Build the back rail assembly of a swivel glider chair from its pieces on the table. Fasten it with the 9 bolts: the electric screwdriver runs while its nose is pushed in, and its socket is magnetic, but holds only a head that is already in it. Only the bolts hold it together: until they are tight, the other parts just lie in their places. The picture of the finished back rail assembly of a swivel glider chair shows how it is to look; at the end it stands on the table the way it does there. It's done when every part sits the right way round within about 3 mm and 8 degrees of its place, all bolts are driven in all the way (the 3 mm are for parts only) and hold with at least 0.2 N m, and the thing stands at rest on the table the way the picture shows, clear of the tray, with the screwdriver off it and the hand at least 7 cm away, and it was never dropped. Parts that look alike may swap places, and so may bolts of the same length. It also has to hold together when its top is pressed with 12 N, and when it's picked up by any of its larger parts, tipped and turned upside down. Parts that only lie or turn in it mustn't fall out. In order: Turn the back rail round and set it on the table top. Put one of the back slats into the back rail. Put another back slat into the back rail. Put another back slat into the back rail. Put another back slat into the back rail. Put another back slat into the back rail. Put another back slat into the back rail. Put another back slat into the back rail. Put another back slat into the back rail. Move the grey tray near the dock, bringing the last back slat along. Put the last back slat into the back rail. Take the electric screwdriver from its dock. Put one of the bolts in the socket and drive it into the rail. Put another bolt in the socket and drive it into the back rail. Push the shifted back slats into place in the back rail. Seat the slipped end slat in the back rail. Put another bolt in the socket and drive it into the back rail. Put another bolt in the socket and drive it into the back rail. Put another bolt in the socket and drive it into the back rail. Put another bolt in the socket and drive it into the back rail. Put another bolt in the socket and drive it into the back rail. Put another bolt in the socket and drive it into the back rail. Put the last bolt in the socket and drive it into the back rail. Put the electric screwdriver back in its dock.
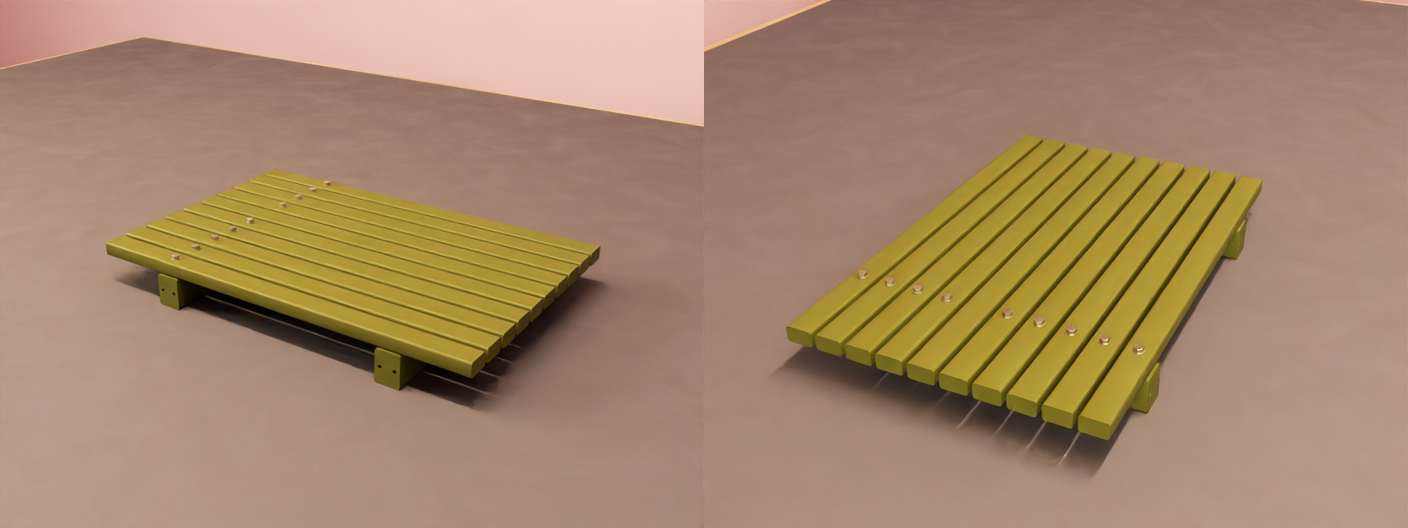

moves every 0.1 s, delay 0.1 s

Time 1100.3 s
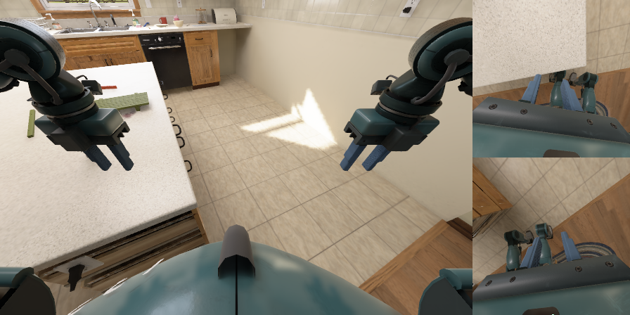C545 R568568310500600500600500500040e629524267 L436568310500600500600500500040e375524267 E500545

B498512481
B498509485
B498507489
B498505493
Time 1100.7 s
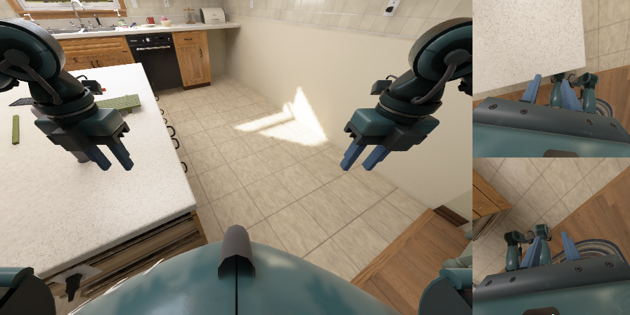C545 R568568310500600500600500500040e629524267 L436568310500600500600500500040e375524267 E500545

B499502496
hold
hold
hold
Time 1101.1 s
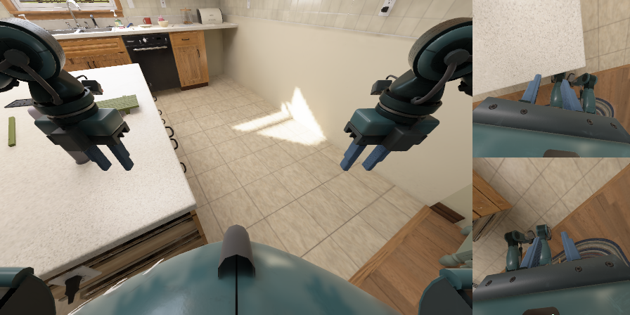C545 R568568310500600500600500500040e628524267 L436568310500600500600500500040e375524267 E500545

hold
hold
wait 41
R500499500 L494499504501498500500
R499496500 L484497511503494499500
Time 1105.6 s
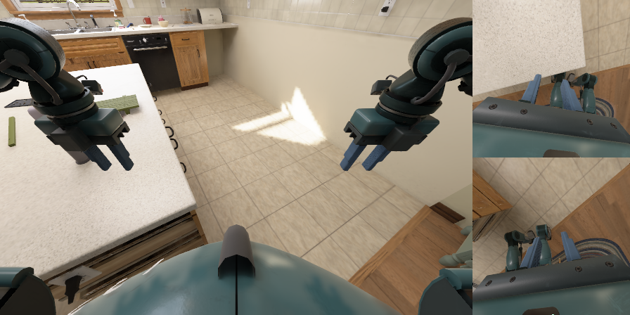C545 R568568310500600500600500500040e628524267 L435568311500600500600500501040e375524267 E500545

R499496500501500500500 L472495518505489497500
R499498500 L463494523506486496500
L457493525507484497500
L454493525508483498500
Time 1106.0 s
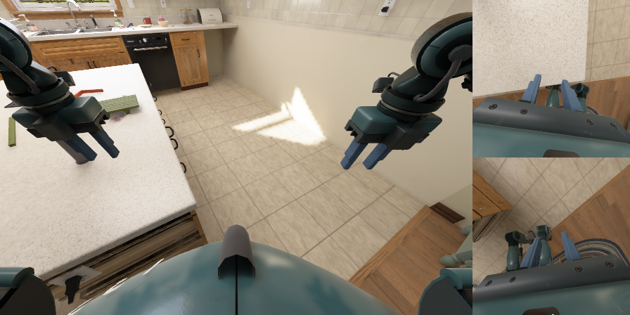C545 R568567310500600501600500500040e628524267 L421566320504600509598494520040e371529259 E500545

L452495524508482498500
L450497523508482499500
L449499521508482500500
L449501518508481501500
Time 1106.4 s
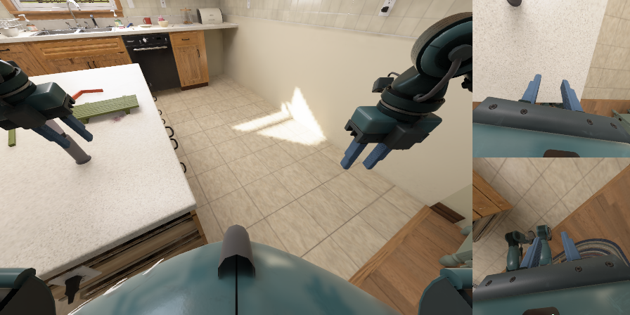C545 R568567310500600501600500500040e628524267 L399564330502598521589488544040e369533253 E500545

L449503516507481501500
L449503513507481502500
L448505510506481504500
L446507508506481505500
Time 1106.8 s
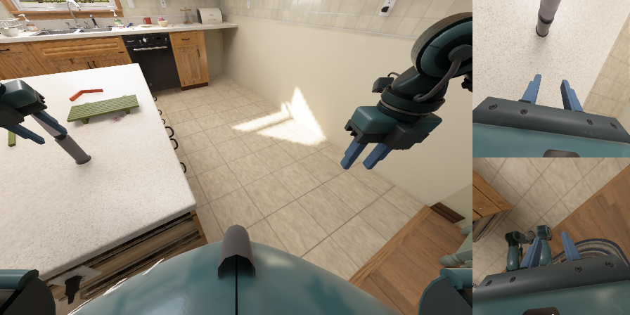C545 R568567310500600501600500500040e628524267 L380565335494595529576485564040e368535249 E500545

L445510507505482505500
L447511506505482506500
L448512503504482507500
L448512499503483508500
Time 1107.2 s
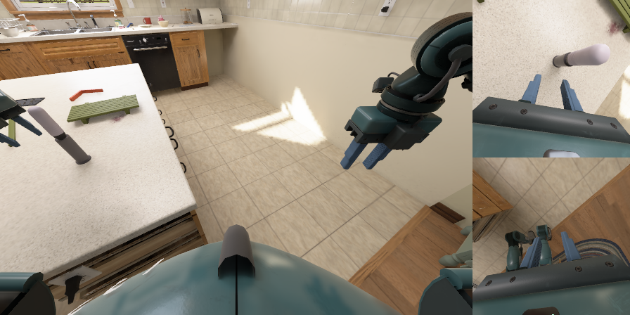C545 R568567310500600501600500500040e628524267 L356570337479592532557485581040e368537247 E500545

L448514496503483509500
L448516495502484509500
L449518493501485510500
L450520492501485510500e501498504
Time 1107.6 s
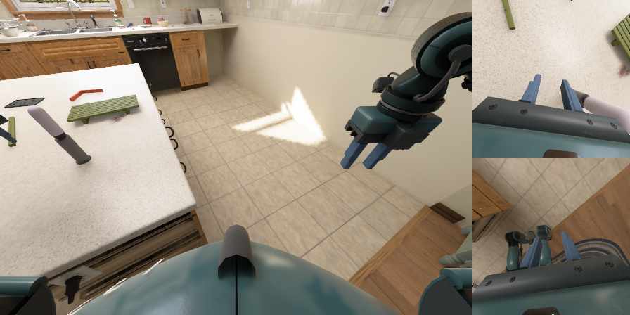C545 R568567310500600501600500500040e628524267 L334576335460588527538489592040e368538247 E500545

L451521490500486510500
L454521488500487511500
L456522485499487511500
L456523483498488511500
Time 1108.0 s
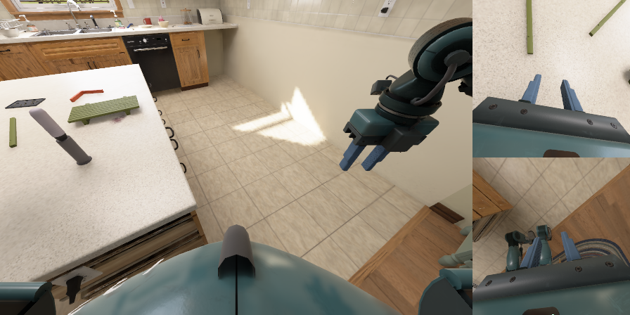C545 R568568310500600501600500500040e629524267 L311587329441579515517494598040e368540250 E500545

L456524483497489511500e503501516
Re500503500 L457524484498490511500
L463522486498491509500e506504523
Re500503500 L471519487498492507500
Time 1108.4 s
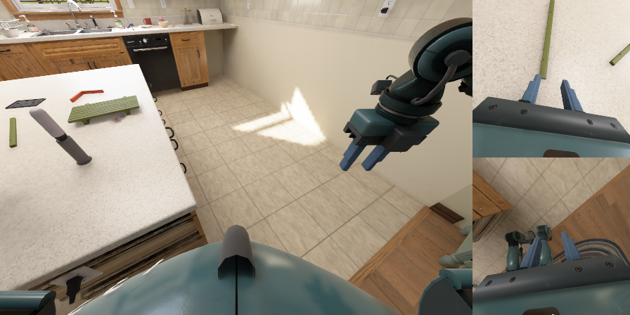C545 R568568310500600501600500500040e628524267 L294595322430571503503498600040e369540256 E500545

L482511493499495505500e505502517
L493506497
L499499501
hold
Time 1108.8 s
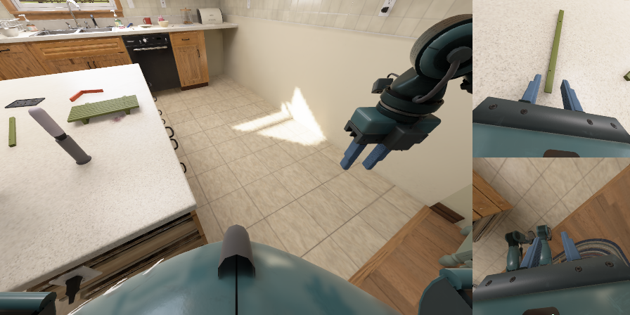C545 R568568310500600501600500500040e628524267 L287599319426567498497500600040e371542262 E500545

R500500500
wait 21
L500504500500500500503
L499511500
L499517501500500500492
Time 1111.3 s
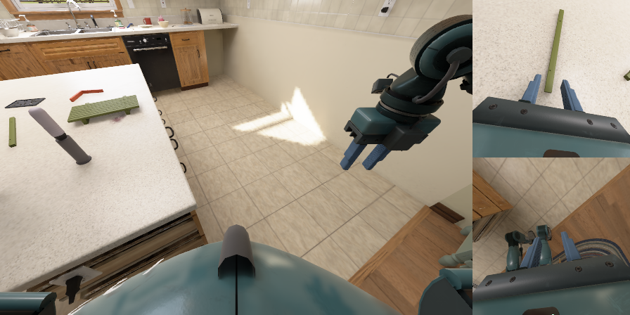C545 R568568310500600501600500500040e628524267 L288600319426567498497500600043e371542262 E500545

L499518501
L500516500500500500493
L500513500
L500509499
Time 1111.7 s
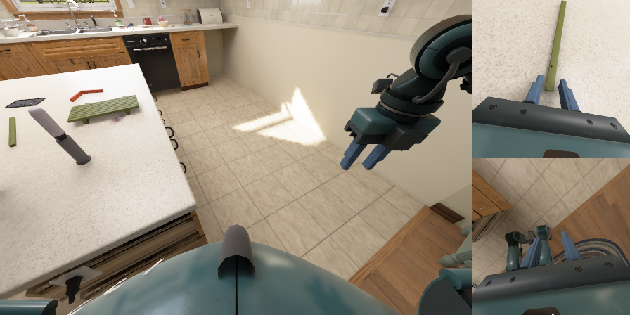C545 R568568310500600501600500500040e628524267 L287607320426567498497500600032e373545266 E500545

hold
L500502500500500500468
hold
hold
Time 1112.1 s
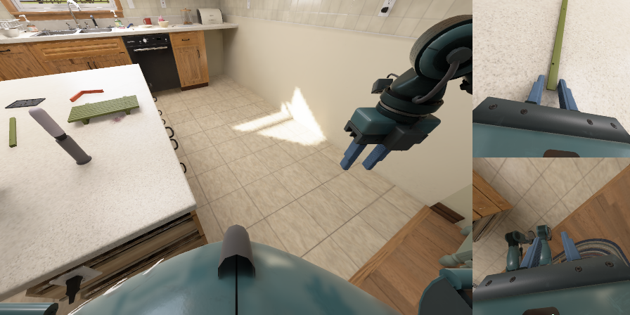C545 R568568310500600501600500500040e628524267 L287609319426567498497500600019e373546266 E500545

hold
hold
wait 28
R496501503500498502500 L500497501
R488504507502492506500 L500486500
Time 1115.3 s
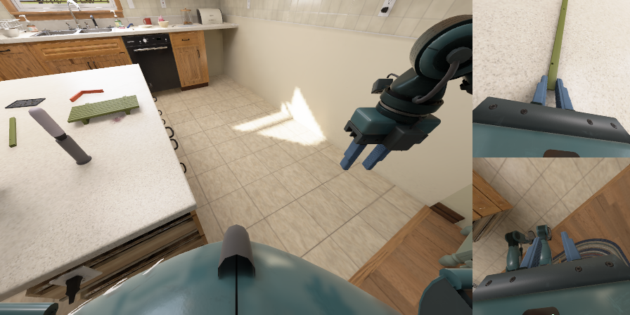C545 R568568310500600501600500500040e628524267 L287609319426567498497500600017e373546266 E500545

R480507511504486510500 L503473499501500499500
R475509513505482512500 L508464500502500498500
R472510515505480514500 L515461503503499495500
R471510516505479515500 L523461506505499492500
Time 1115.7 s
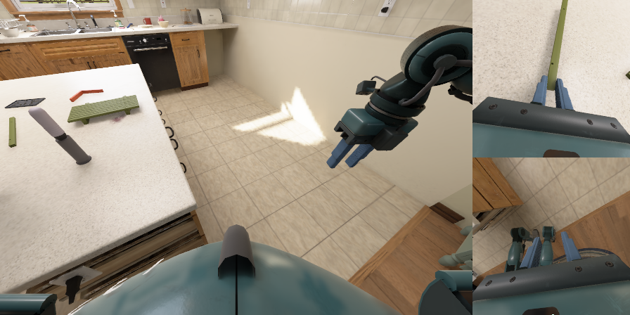C545 R560570314487599504598512518040e628526269 L289599319427568499497499600017e371542261 E500545

R472509516506479515500 L528461508507499489500
R471509516506479515500 L531460509507498488500
R471509516506479515500 L532460509507498488500
R471508515505479515500 L534459509507498488500
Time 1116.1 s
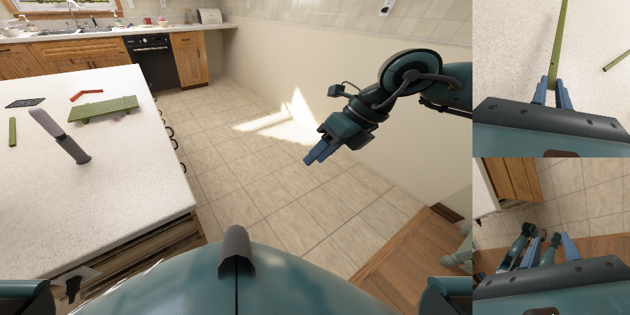C545 R548574321465594504582529549040e626530274 L300582322438578504494490599017e369538253 E500545

R471507514505479515500 L535460508507498487500
R472508513506479515500 L536462509507498487500
R472509513506479515500e488512518 L537464510507498486500
R472508513506479515500 L540465510507499485500e503487505
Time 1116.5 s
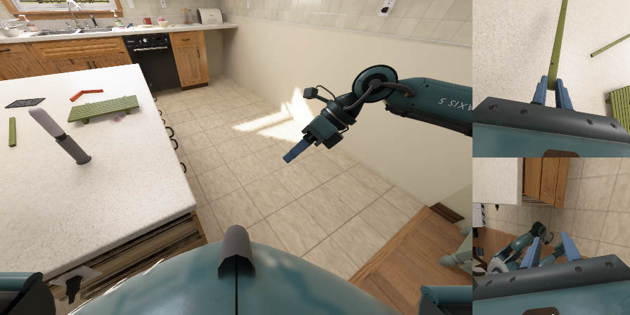C545 R534578328443582495551540576040e621536283 L317563326456589513488480597017e369534253 E500545

R473508513506479514500 L543466511507499484500
R474508513505479514500 L544467510506498484500
R477508512505481513500 L544470510505498483500
R481507509504484511500 L545471510505499482500
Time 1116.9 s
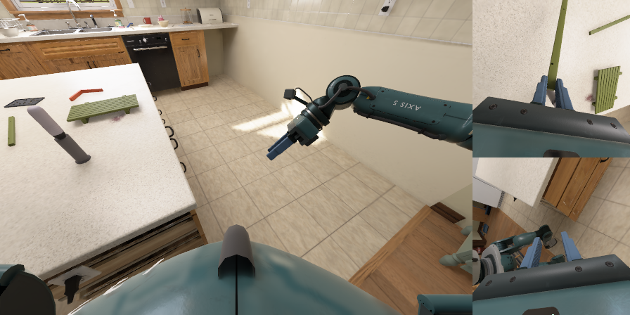C545 R522580333431570481516541590040e613543292 L335548330477595521480475595017e370527256 E500545

R487504506503489508500 L547471510505499482500
L548471511504499481500
L550474511503499480500
L552478511503500480500
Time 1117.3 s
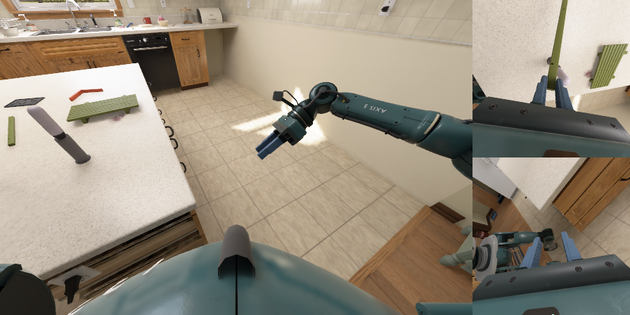C545 R518582336428564474500538592040e609546295 L353537334500596527473474593017e372524259 E500545

L553481510502500479500
L555482509501500478500e502495505
L554484508501501478500
R500501500 L554486509500502478500
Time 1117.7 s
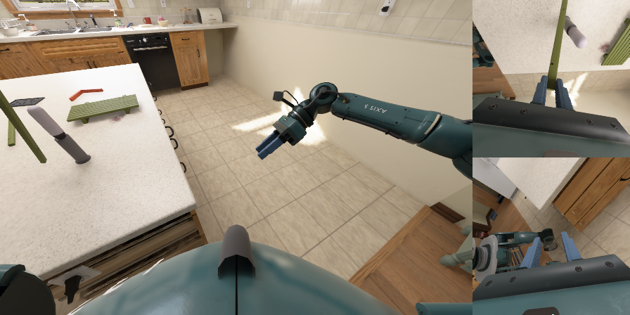C545 R518583335428564474501538592040e609546295 L378528339533590529465483592017e374522263 E500545

L554489511499502477500
L555492511498502477500
L555495509497503478500
L555498509496503478500
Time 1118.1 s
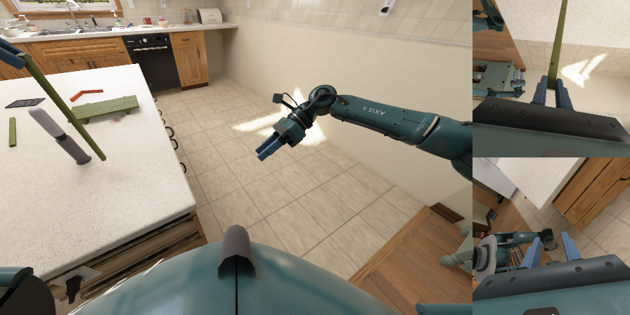C545 R518583335428564474501538592040e609546295 L402524343562574526464496593017e375524266 E500545

L555502510496504477500
L554506509495504478500
L552511508494505479500e502511507
L549514509494505480500
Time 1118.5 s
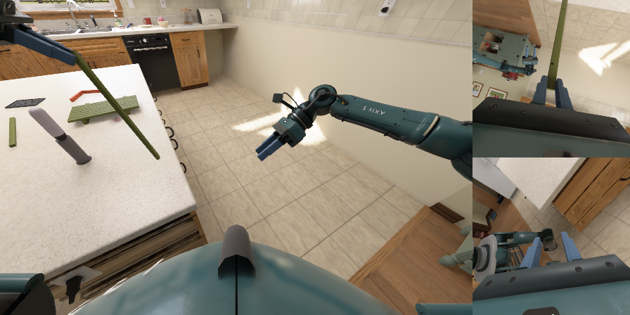C545 R518583336428564474501538592040e609546295 L422525346581555519471511595017e375528269 E500545

L546518510494505481500
L545523509493505482500
L544526508493506483500
L543526508494506483500
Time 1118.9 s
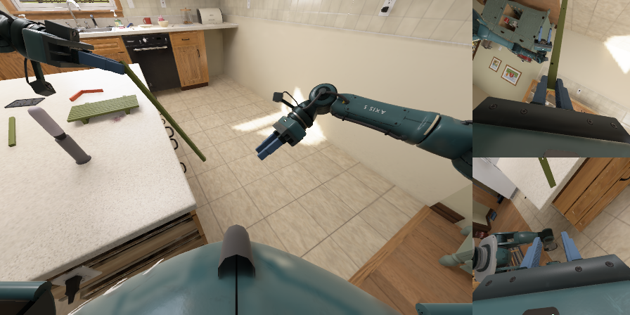C545 R518583336428564474501538592040e609546295 L443531349595531507484527595017e377533274 E500545

L538524507494505485500
L530518505495504488500
L520511504497502492500
L509505502
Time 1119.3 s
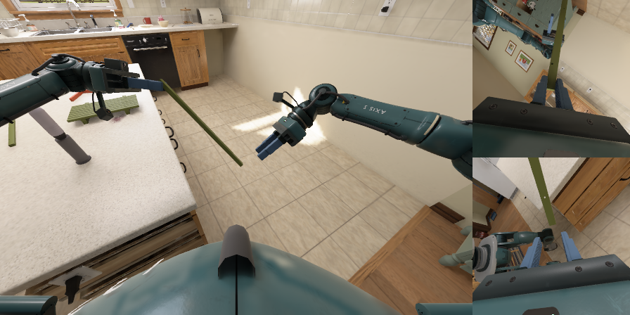C545 R518583335428564474501538592040e609546295 L460541352600508497499538593017e382542283 E500545

hold
hold
hold
hold
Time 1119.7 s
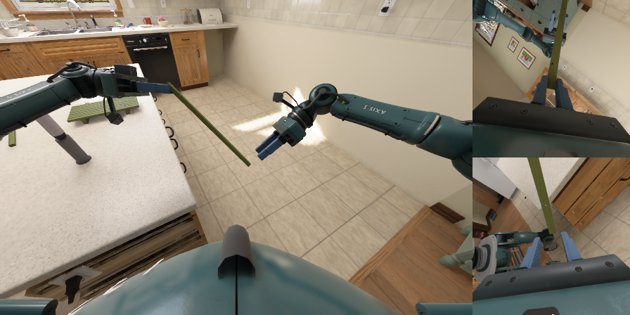C545 R518583336428564474501538592040e609546295 L461542353600507497500538593017e382543283 E500545

L500500500
B500498503
B501496506
B502494510
B503492513
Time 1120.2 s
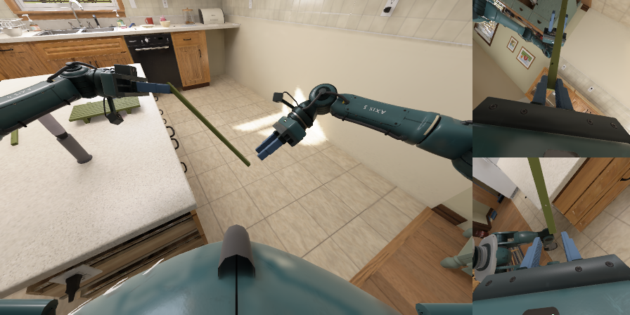C545 R518583336428564474501538592040e609546295 L461542353600507497500538593017e382543283 E500545

B503490517
B503487520
L500500500 B504485523
B505483527
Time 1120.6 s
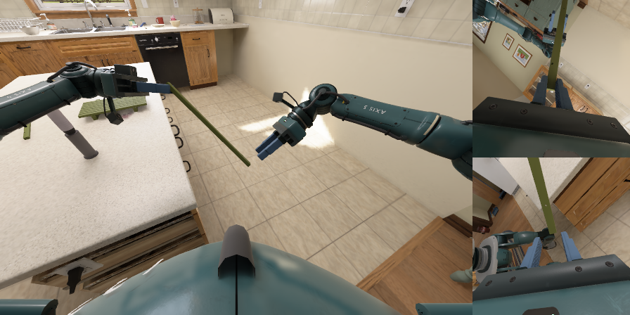C545 R518583336428564474501538592040e609546294 L461542353600507497500538593017e382543284 E500545

B506482531
B506480533
B507478536
B507475540
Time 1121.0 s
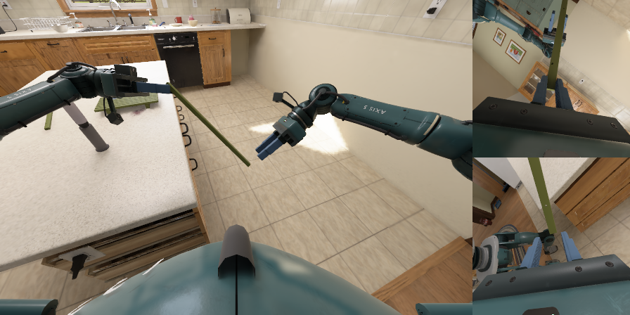C545 R518583336428564474501538592040e609546295 L461542353600507497500538593017e383543283 E500545

B508474543
B508473545
B509471547
B510469549
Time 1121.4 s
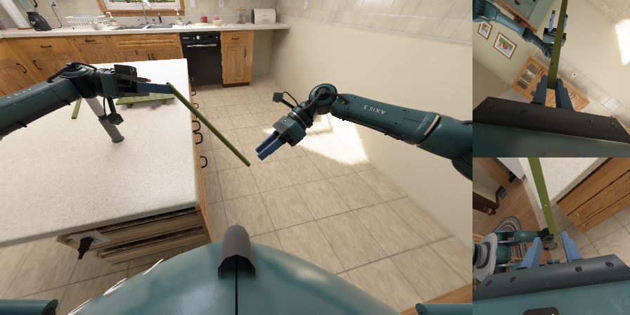C545 R518583336428564474501538592040e609546293 L461542353600507497500538593017e382543285 E500545

B511468552
B511467555
B511466557
B511464558
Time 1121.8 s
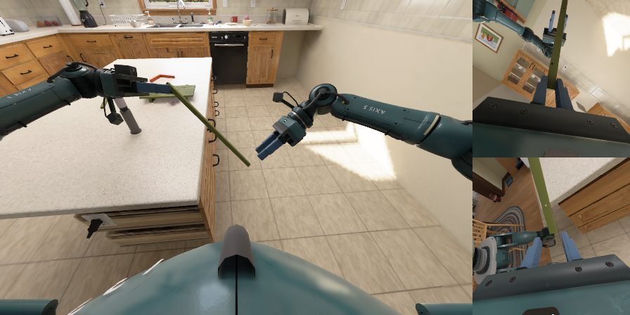C545 R518583336428564474501538592040e609546295 L461542353600507497500538593017e382543283 E500545

B512463560
B512462561
L500500500499501499500 B513462563
B513461564
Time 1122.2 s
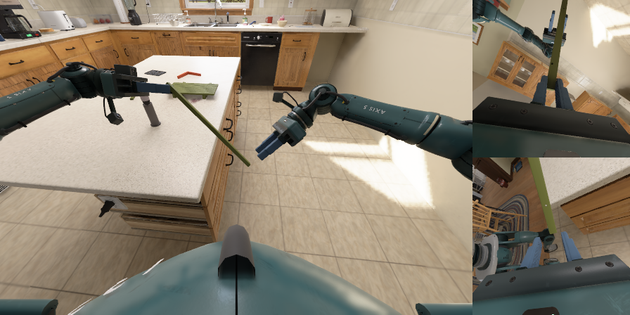C545 R518583336428564474501539592040e609546292 L461542353600507497500538593017e382543285 E500545

B513461565
B513461565
B513460565
B513459566
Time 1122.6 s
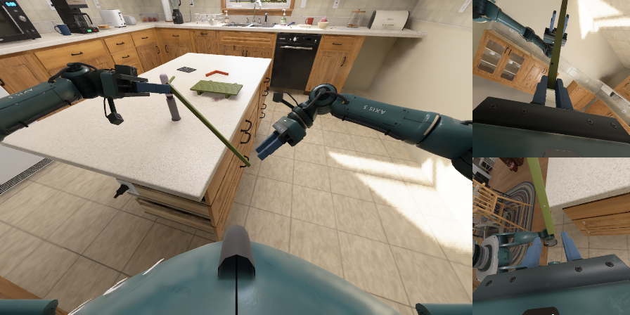C545 R518583336428564474501538592040e609546295 L461542353600507497501539592017e383543283 E500545

B513459566
B514460566
B514460566
B513460566
